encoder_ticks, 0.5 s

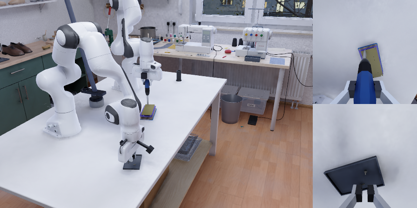R joints -10 27 -4 131 5 22 -202, 567 -499 805, -1 0 -100, 5 -100 0, 8. L joints 39 -9 4 154 3 35 -49, 358 78 944, -1 -1 -100, 100 0 -1, 28. Camera 1158 -1452 1587, -40 82 -42, 90 42 -2
1930,2360,1997,3535,2105,2298,-247,8,2496,1950,2093,3797,2077,2443,1492,28

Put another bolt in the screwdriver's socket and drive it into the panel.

1930,2360,1997,3535,2105,2298,-247,9,2495,1947,2096,3801,2068,2437,1499,0
